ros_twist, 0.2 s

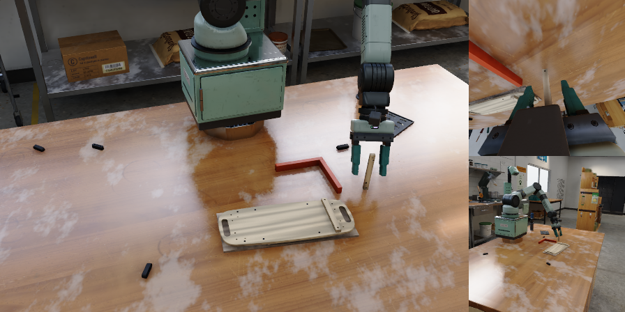R 394 232 818, 45 -17 -88, 34 94 -1, 56. Camera 1178 -361 1541, -77 24 -59, 30 95 0

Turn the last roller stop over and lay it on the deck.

twist: {linear: {x: -0.006, y: 0.007, z: -0.007}, angular: {x: -0.17, y: -0.58, z: 0.00}}
gripper: {position: 0.056}
